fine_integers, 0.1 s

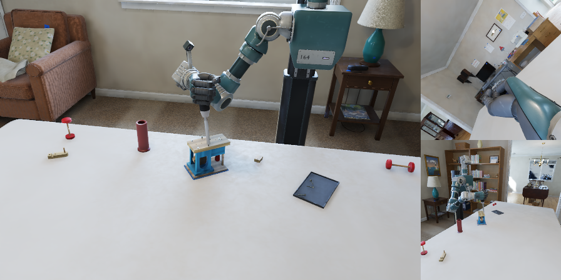R 526 -287 312, 36 93 5, 93 -36 7, 0, tips 35 65 102, 20 41 65, 6 39 66, -10 34 66, -21 30 63. Base. Camera 1397 -197 662, -85 -12 -51, -15 99 1
52620,-28701,31241,-14080,-10400,-15482,0,3549,6529,10168,2045,4099,6544,572,3941,6635,-952,3444,6563,-2146,3001,6325,0,0,0

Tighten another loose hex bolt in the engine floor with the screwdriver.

52635,-28568,31058,-14051,-10373,-15497,0,3427,6782,10049,2062,4591,5543,586,4442,5436,-1032,3954,4669,-2346,4001,4625,0,2,-1
